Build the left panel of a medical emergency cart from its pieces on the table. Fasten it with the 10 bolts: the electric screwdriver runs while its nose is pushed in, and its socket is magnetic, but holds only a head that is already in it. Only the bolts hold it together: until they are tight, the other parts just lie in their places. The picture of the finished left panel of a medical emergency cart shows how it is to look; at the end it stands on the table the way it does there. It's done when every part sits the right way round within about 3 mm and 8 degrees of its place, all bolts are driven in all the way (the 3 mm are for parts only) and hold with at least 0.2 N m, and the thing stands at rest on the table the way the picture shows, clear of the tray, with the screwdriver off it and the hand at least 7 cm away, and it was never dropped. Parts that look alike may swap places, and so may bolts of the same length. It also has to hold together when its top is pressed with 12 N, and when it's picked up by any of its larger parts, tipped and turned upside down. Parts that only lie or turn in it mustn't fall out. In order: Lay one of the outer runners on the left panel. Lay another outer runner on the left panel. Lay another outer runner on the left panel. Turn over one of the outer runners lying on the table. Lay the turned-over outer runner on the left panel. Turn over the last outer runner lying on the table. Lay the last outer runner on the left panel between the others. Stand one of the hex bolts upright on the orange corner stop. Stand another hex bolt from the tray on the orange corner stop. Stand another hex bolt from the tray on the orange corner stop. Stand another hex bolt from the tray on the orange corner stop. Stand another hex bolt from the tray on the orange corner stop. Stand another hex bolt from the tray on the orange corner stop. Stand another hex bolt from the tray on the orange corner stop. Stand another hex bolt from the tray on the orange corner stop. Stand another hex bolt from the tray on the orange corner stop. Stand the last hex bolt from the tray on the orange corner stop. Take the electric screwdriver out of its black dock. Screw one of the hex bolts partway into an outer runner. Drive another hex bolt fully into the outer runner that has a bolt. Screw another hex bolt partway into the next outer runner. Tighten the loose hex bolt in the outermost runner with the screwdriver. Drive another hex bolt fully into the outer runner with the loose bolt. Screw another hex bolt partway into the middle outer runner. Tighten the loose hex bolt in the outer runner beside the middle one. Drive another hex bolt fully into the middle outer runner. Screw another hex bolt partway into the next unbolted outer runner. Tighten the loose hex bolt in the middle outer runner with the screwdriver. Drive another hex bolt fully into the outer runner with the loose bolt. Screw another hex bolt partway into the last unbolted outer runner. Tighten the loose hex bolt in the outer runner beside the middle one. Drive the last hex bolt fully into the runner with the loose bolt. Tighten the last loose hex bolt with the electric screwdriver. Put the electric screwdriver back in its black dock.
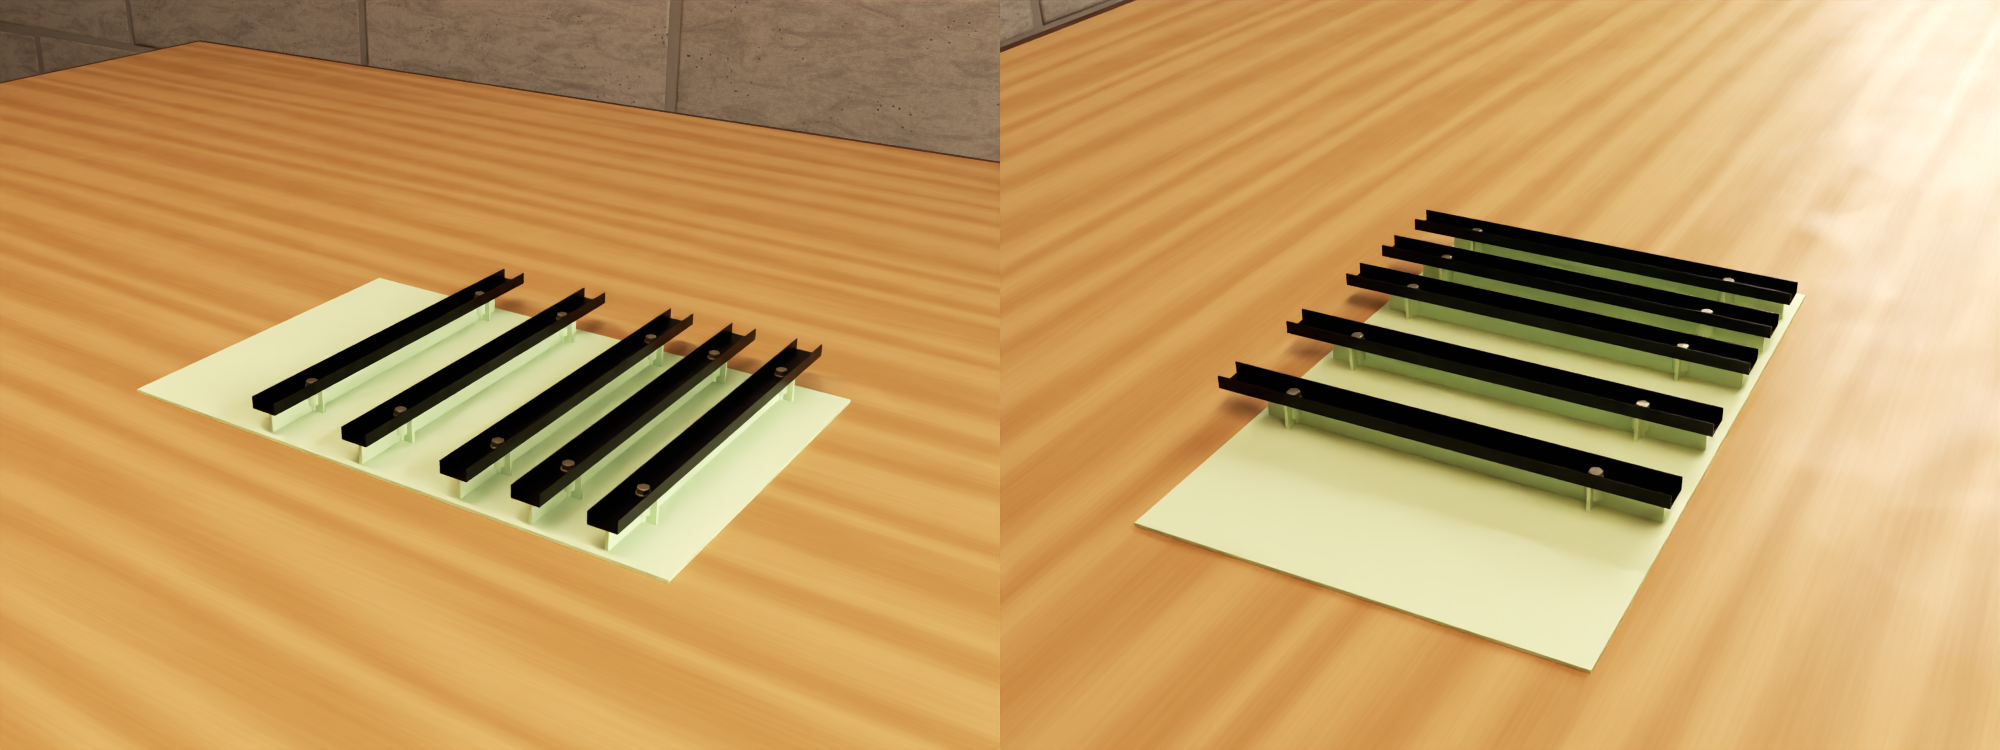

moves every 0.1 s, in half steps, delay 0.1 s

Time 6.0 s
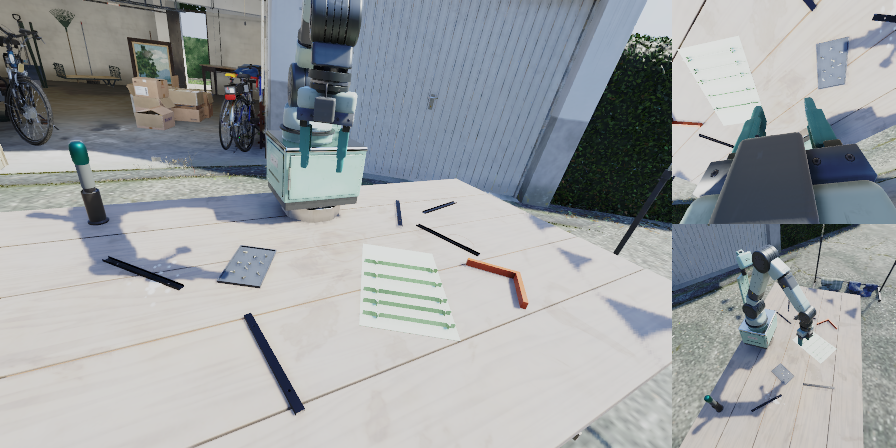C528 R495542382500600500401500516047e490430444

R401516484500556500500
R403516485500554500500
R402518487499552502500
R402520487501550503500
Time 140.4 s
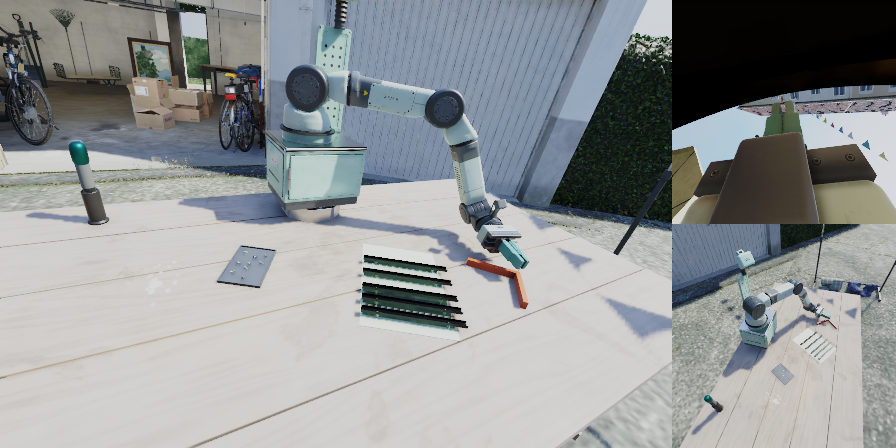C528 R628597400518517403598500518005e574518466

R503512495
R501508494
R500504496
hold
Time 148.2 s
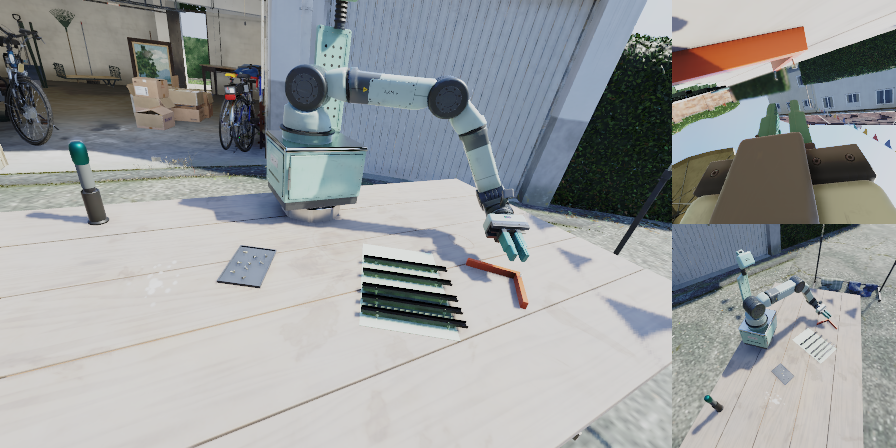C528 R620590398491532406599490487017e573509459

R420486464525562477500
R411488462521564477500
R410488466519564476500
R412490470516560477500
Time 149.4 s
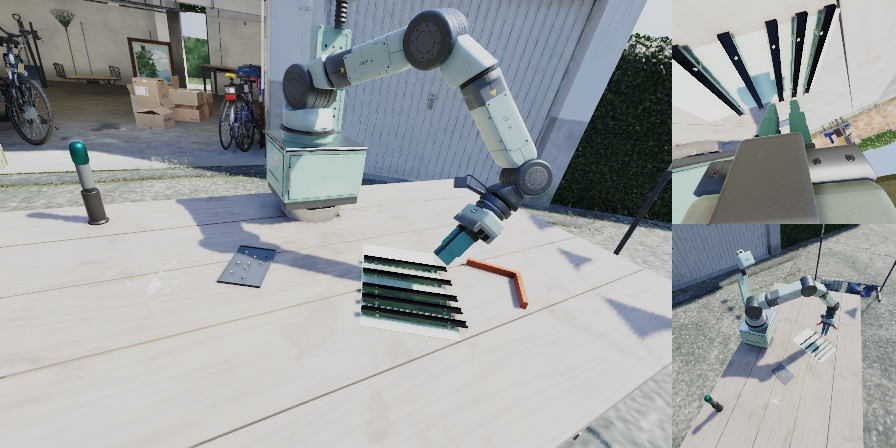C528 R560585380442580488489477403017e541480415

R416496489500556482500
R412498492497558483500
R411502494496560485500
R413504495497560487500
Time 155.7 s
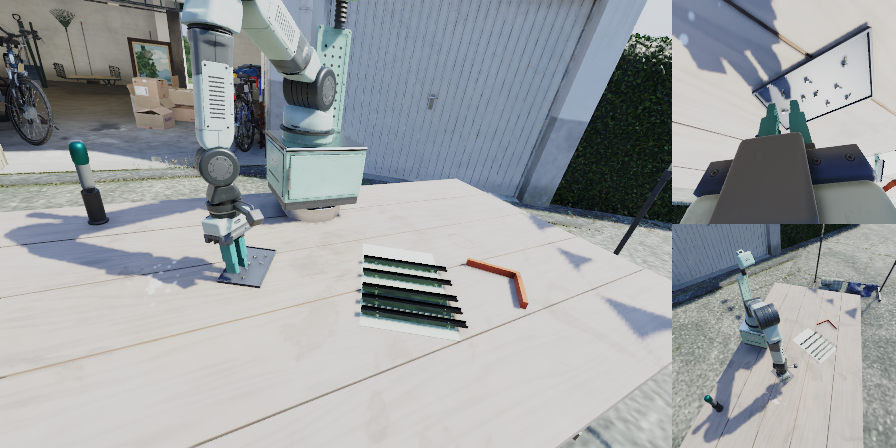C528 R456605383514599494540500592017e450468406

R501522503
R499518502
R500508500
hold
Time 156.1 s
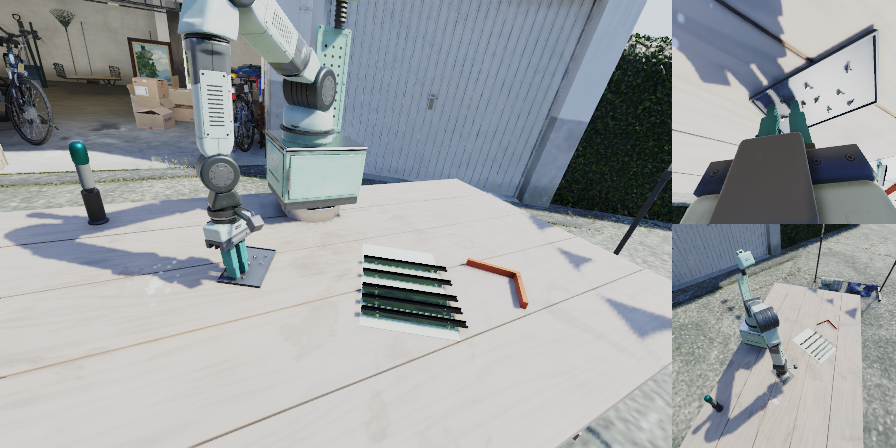C528 R456609384514599494540499592017e448471405

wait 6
R500500500500500500497
hold
hold
R500500500500500500497
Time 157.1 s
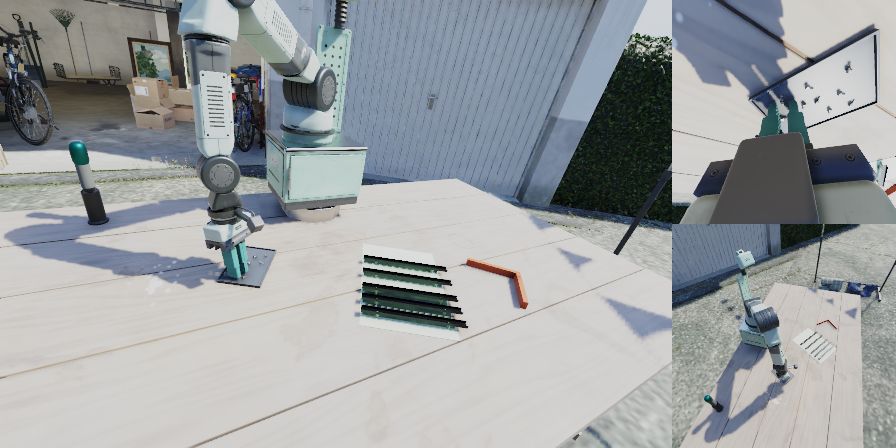C528 R456609384514599494540499592014e448471405

hold
R500500500500500500497
hold
R500500500500500500497
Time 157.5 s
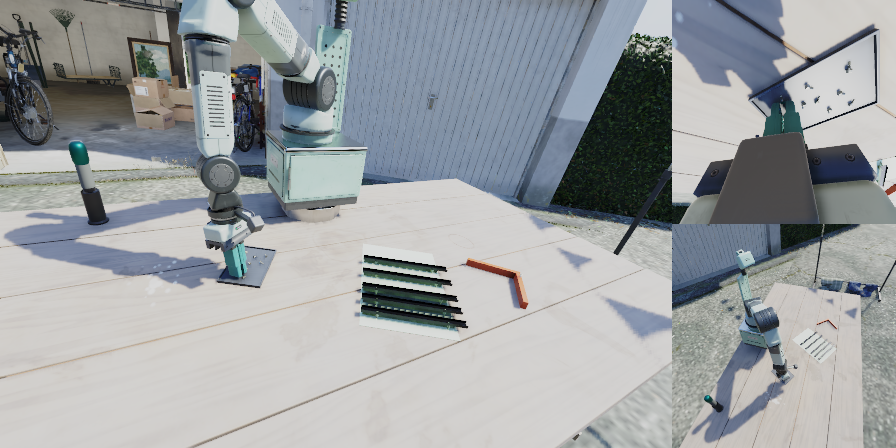C528 R456609384514599494540499592007e448471405

hold
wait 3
R500500500500500500507
hold
hold
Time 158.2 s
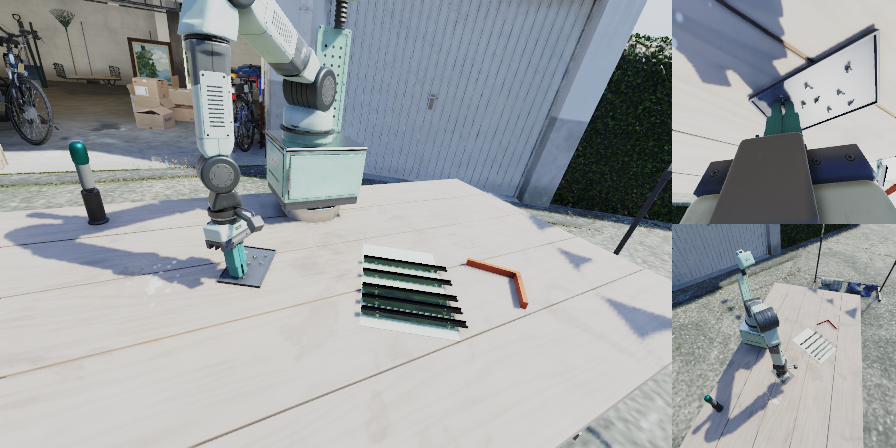C528 R456609384514599494540499592005e448471405

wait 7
R500498500
R503484499501498498500
R508466497503494495500
R534462490510484485500
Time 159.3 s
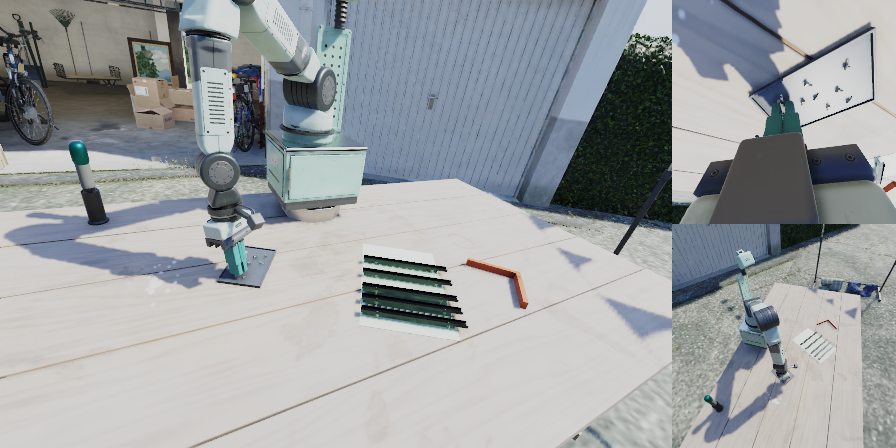C528 R456606384516599495539499592005e448470405

R564466480515474474500
R583476477516470472500
R595484476514472471500
R597492479511478474500
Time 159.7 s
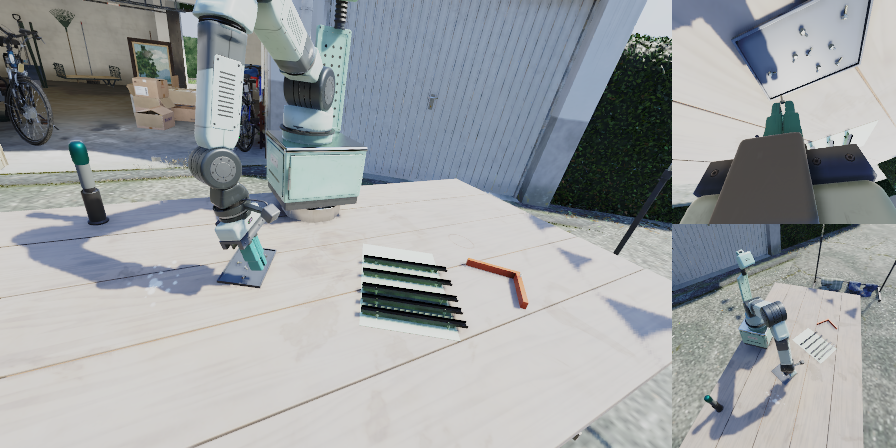C528 R474599379535593511516482597005e460469402

R597494481508480475500
R600494483507482477500
R606492486506484479500
R600492488504486478500
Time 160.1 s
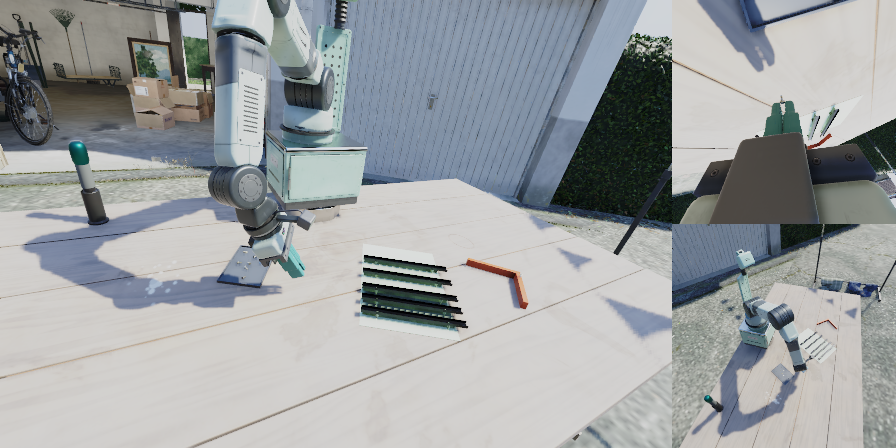C528 R493598375547586521501475597005e464473398

R598494487504486478500
R597494488504486479500
R600492492504488479500
R602492497503490481500
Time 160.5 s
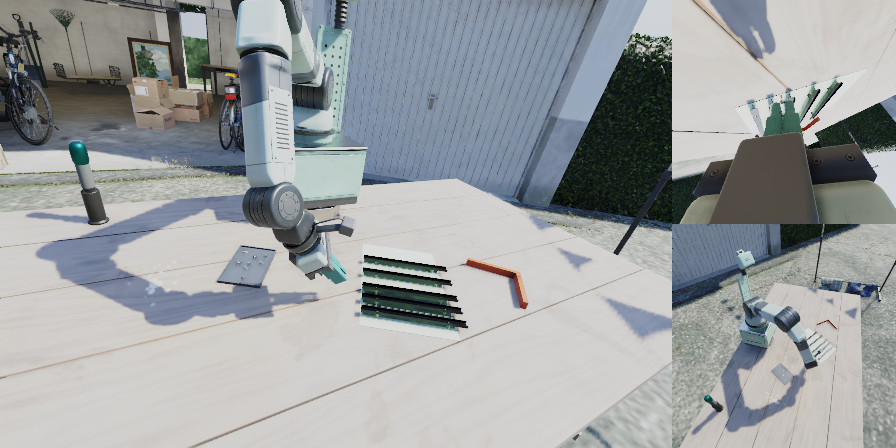C528 R515596373557577530486473595005e470479394

R606494499503490481500
R606494502503488481500
R607494505503490481500
R606496504501492480500
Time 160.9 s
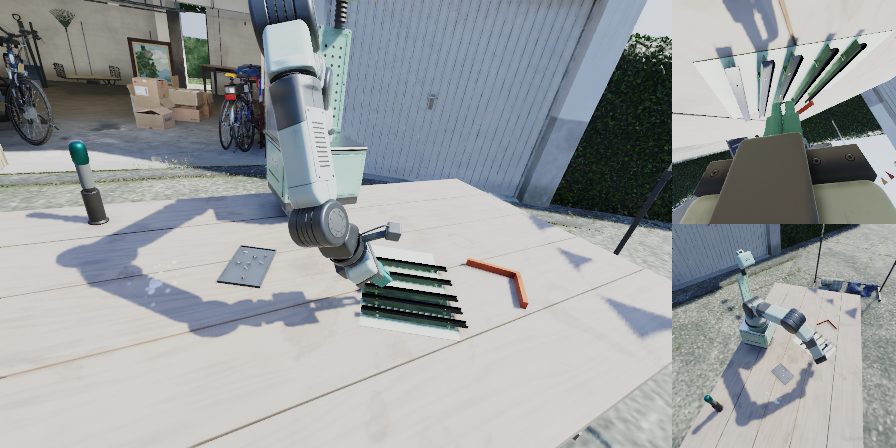C528 R539595372564567537474474593005e478486390

R602500502501492480500
R599500507501492480500
R597500513501492480500
R596500514501492480500
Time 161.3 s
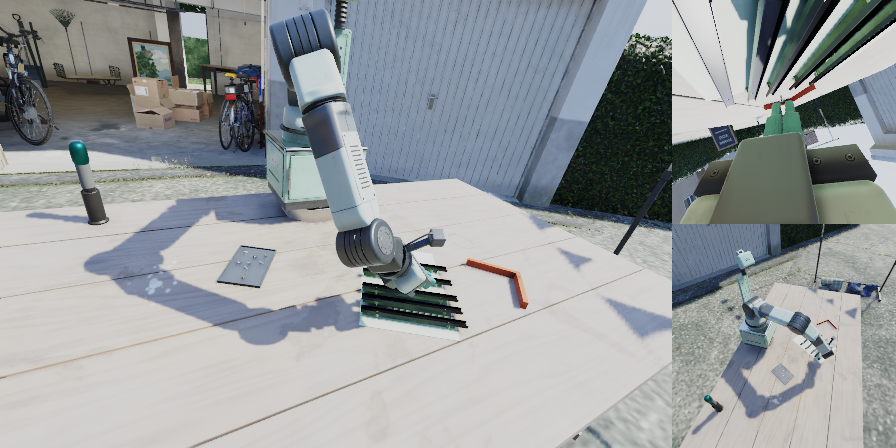C528 R561595374571557542464478591005e487495387

R600502519501492480500e537554494
R600500523501492480500
R599500525501494480500
R597500529499494479500
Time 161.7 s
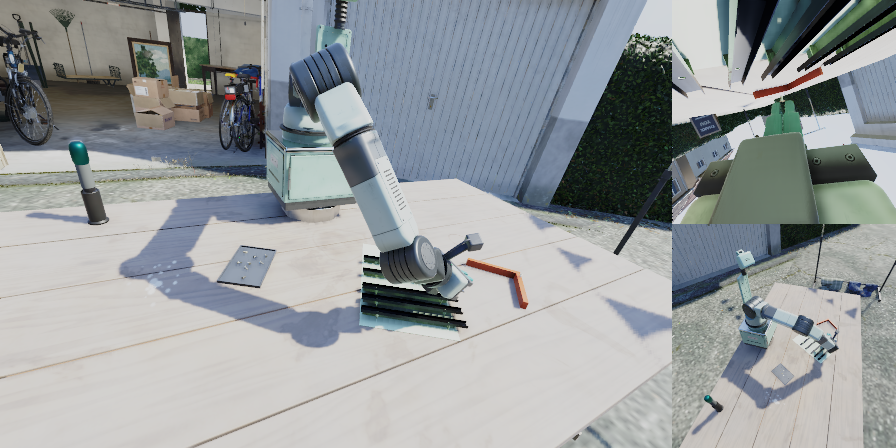C528 R583595378575546547455483588005e496507386

R597500530500494478500
R594502531500496478500
R594504536500496478500
R589506538500496478500
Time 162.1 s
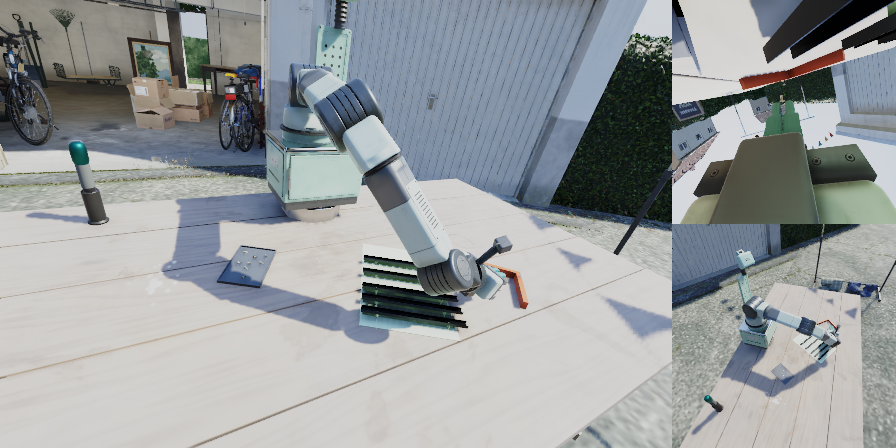C528 R605595385580533551449491586005e507519388

R583508539500496478500
R573508537501496480500
R559506530500498487500
R541508521499500493500
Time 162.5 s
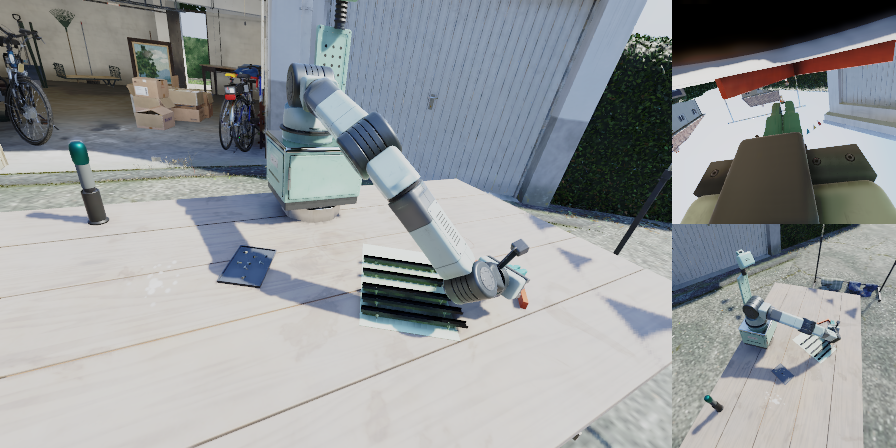C528 R624597393582520554445499584005e521534395

R526514515
R514516507
R508514502
R504510502
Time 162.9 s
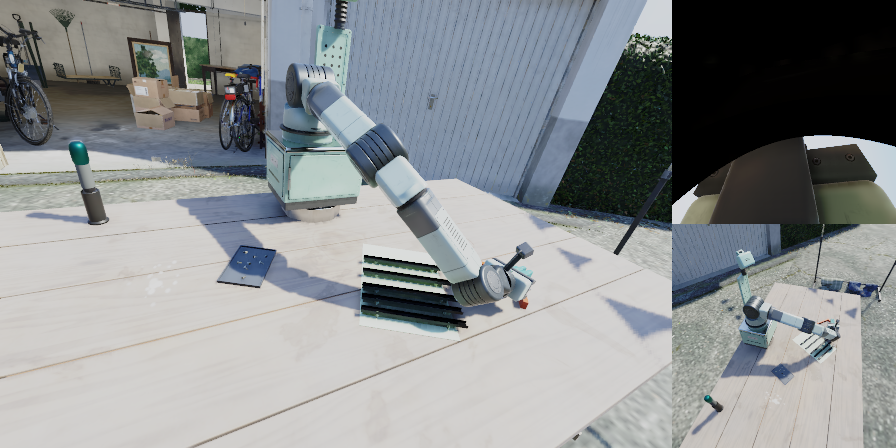C528 R628599395582519554445500584005e525538398

hold
hold
hold
hold
R500502500
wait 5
R500502500500500500514
R500502500500500500506
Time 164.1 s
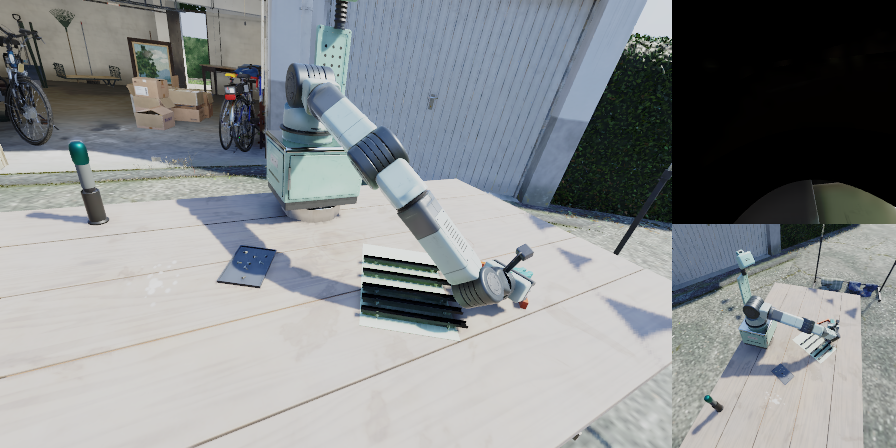C528 R628600396582519554445500584006e525539399

R500502500
R500500500499500502497
R500500500
hold
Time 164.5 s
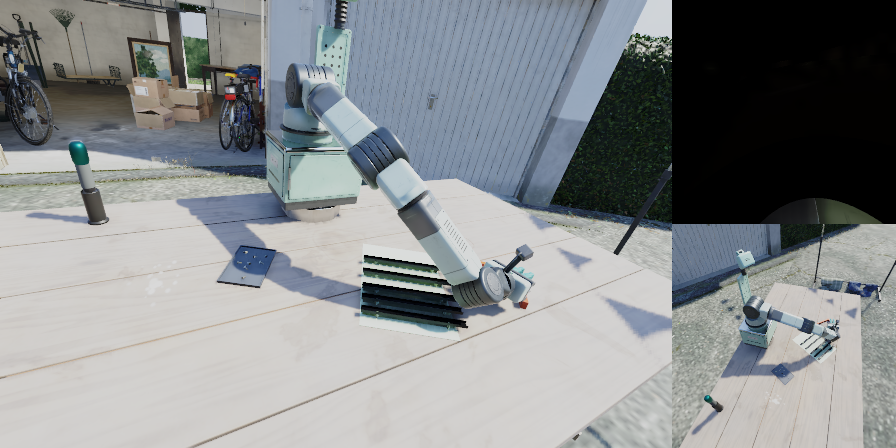C528 R628600396582519554445500584017e526539399

R500500500500500500497
hold
R500500500500500500497
hold
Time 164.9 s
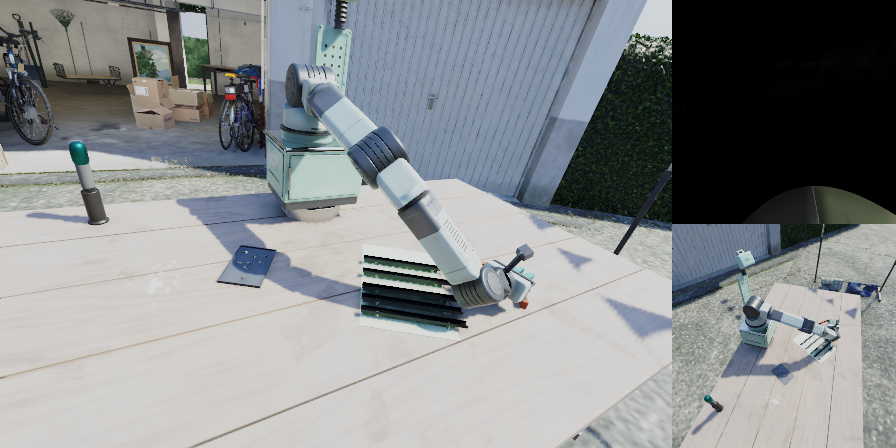C528 R628600396582519554445500584013e526539399

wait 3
R500500500500500500503
hold
R500500500500500500497
hold
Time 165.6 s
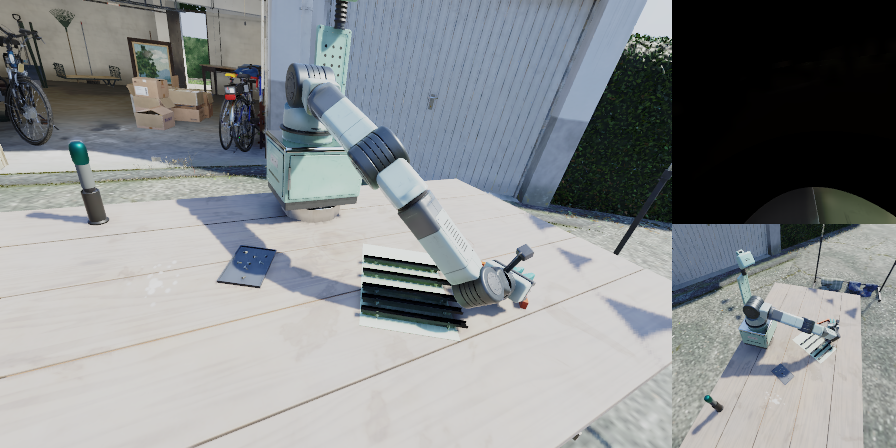C528 R628600396582519554445500584016e526539399

hold
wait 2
R493490496
R482472491500500500504
R465464480486498497500
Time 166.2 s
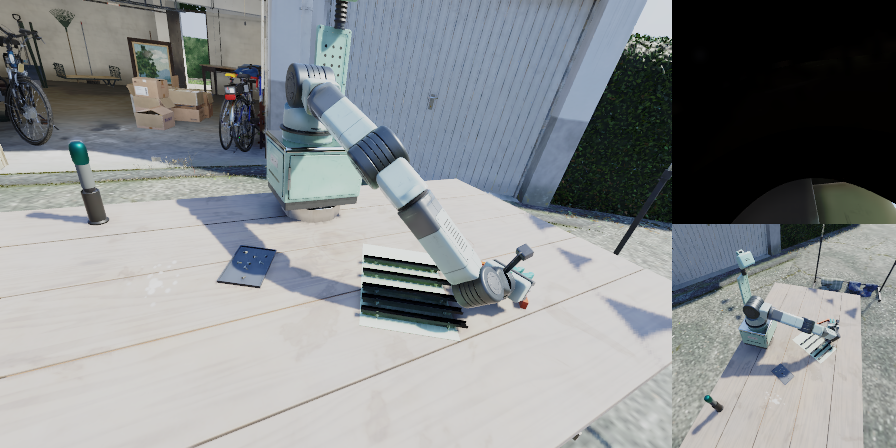C528 R627599395582519554445500584013e523536397

R449466468461492494500
R436474459447486494500
R426482456445484493500
R418488454447482494500
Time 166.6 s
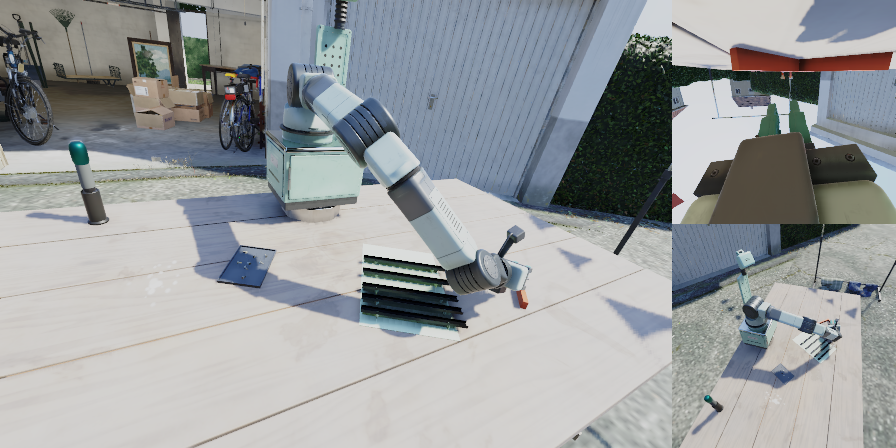C528 R617593389580530552441522578017e515524391

R412492456451480496500
R411494460455480496500
R406494460457480496500
R407494462459480497500
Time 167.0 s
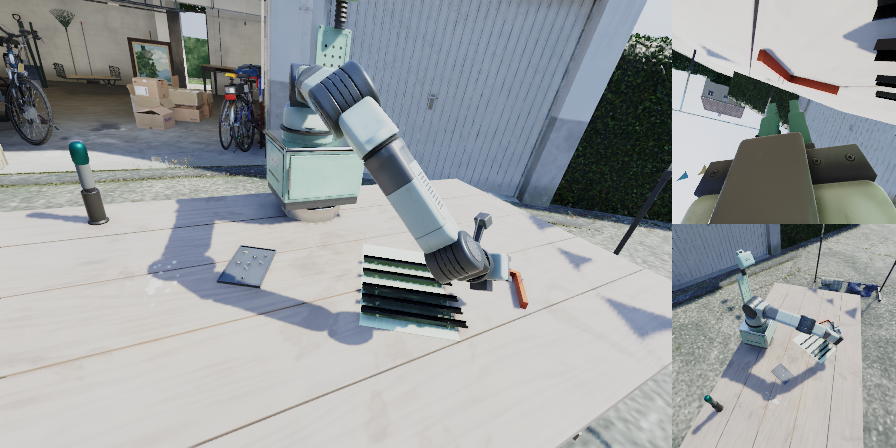C528 R595590378574547548433553552017e500508387

R406494464461478498500
R404496468462476499500e443462498
R399496470464476500500
R401498475465476498500
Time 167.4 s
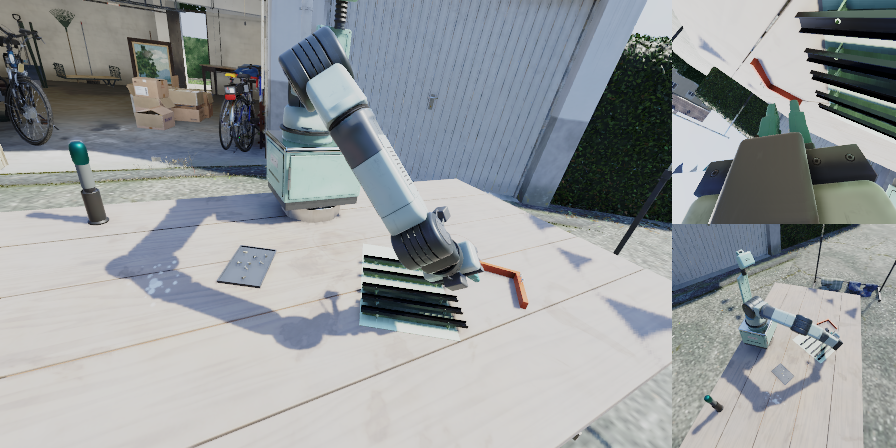C528 R574589371567560543428565522017e487499387

R397500478464474500500
R398502485466474501500
R394502489468472502500
R392504493468470502500
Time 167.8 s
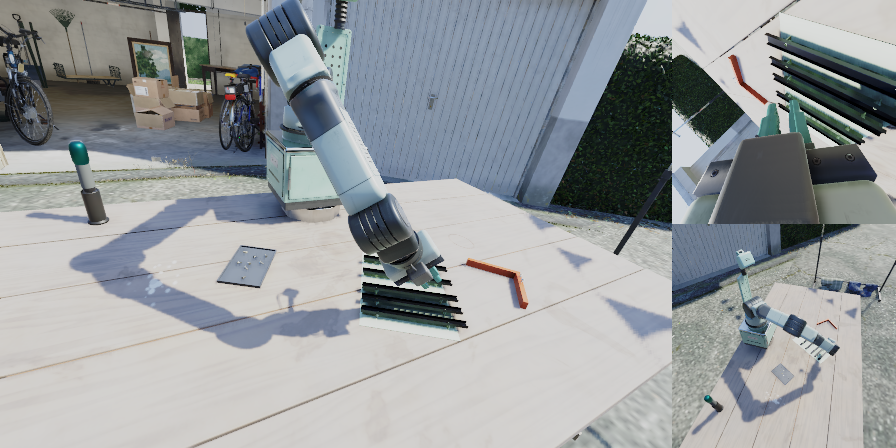C528 R554589367561570538426567494017e477493388

R394506494468470502500
R395508499470470503500
R395506504470468503500
R398504507469466504500
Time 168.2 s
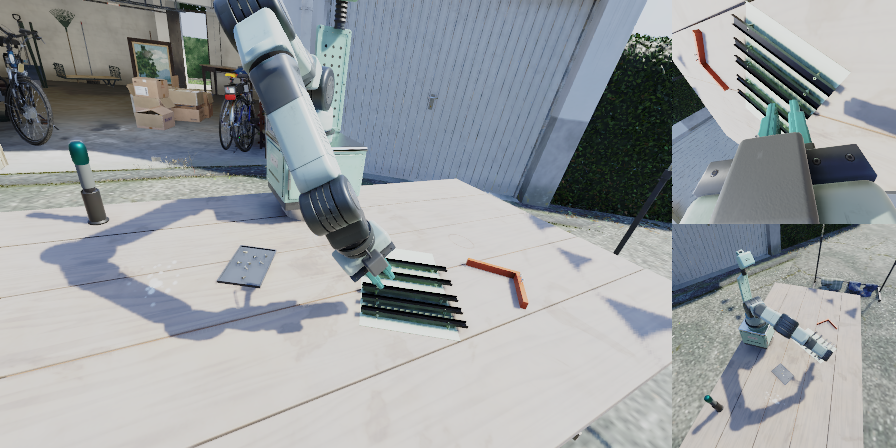C528 R527591366550580532432559457017e461484394

R403504510470464505500
R402504513472462506500
R398502521472462506500
R401500529471460508500
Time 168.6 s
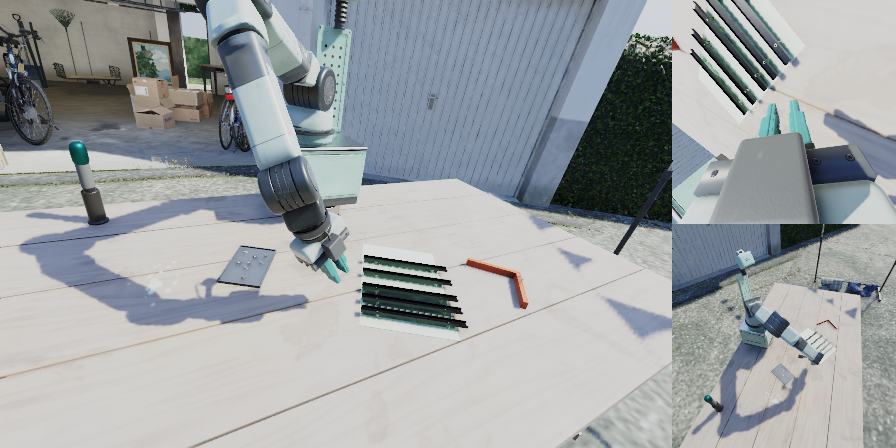C528 R505591369539589525446544428017e452477400

R406498536473458509500
R411500540475458510500
R411506543474456512500
R413510544475452514500
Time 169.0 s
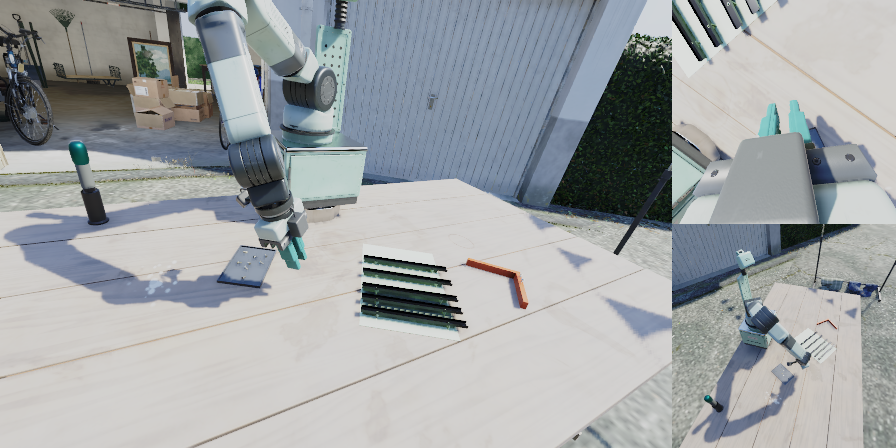C528 R484591377526595516471523407017e445467409

R419510546477448515500
R428510549478446518500
R435510555479442521500
R452510547484448519500
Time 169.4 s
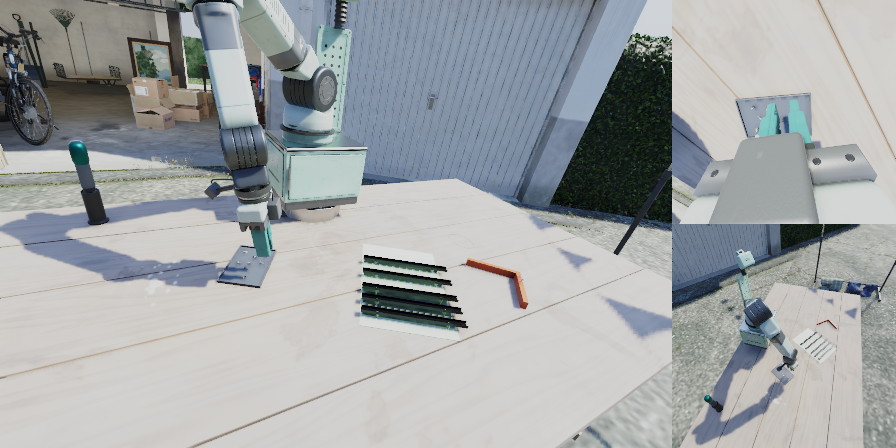C528 R467594388509599505510504401017e448459413

R467510535489460517500
R477512529490466515500
R480514526491470513500
R484516523493466514500
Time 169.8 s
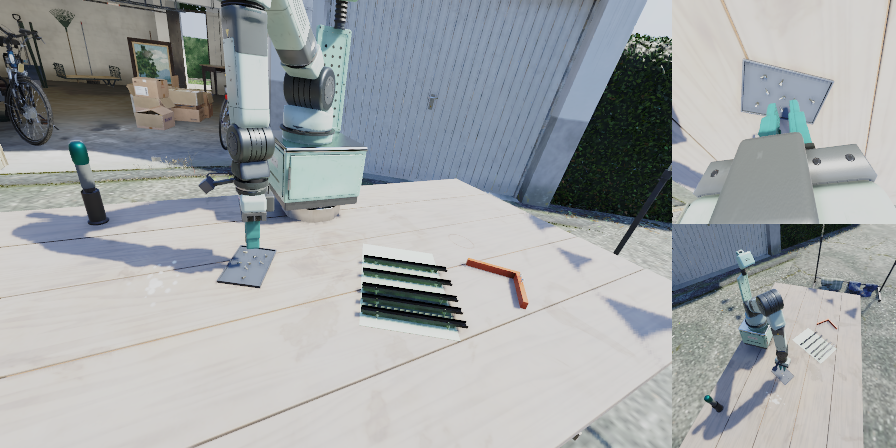C528 R461596396499600498537499407017e464457409

R485518517493464519500
R486520511494472517500
R489520504497486510500
R495522502
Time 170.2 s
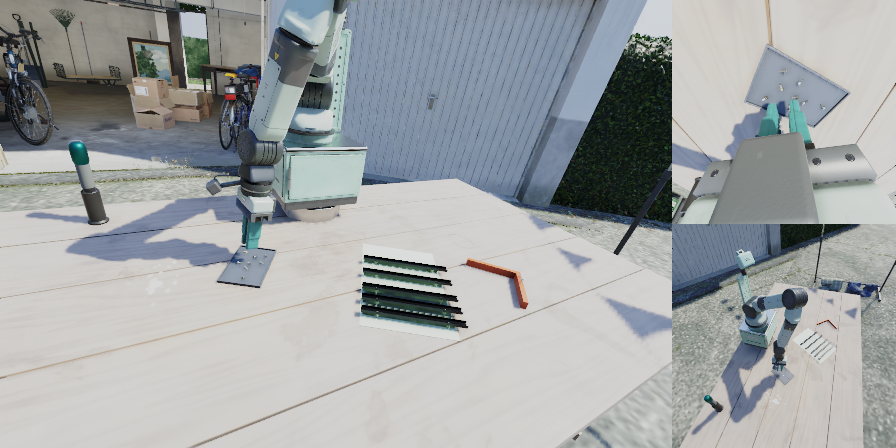C528 R457601400488599491559500419017e496468399

R497518501
R498512499
R498508499
hold
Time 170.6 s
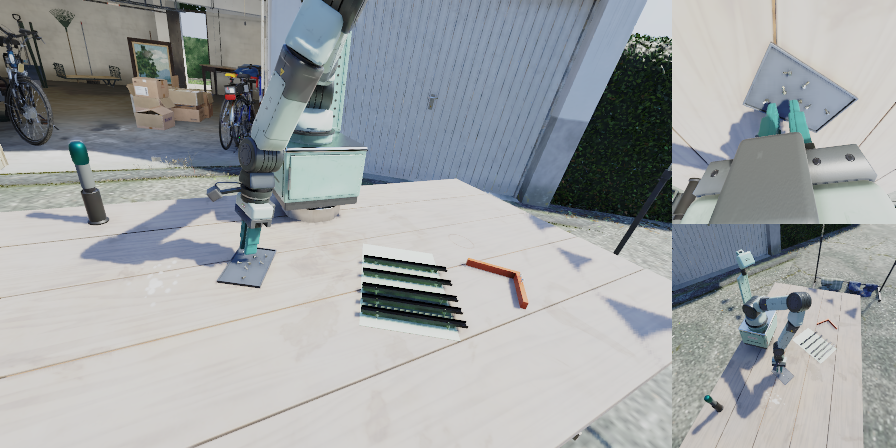C528 R457604400487599491560500420017e498472398

hold
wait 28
R501502498500500500493
R504506497
R504510497
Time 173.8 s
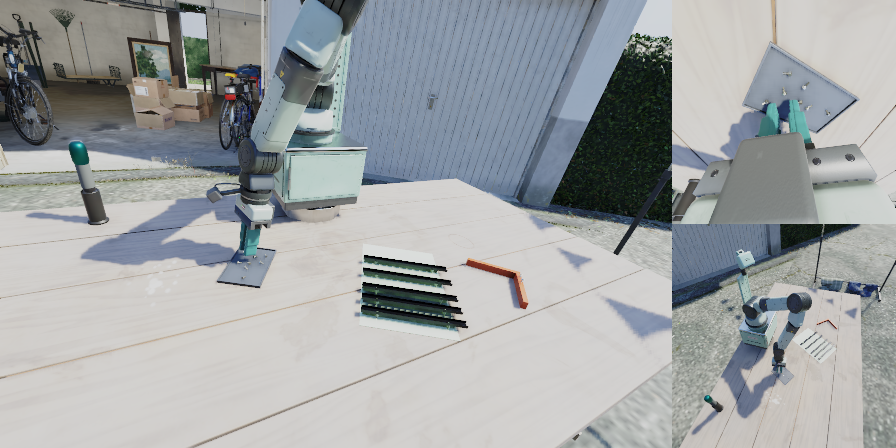C528 R457605400487599491560500420017e498473397

R504510497
R501508498
R498506499
R498504499
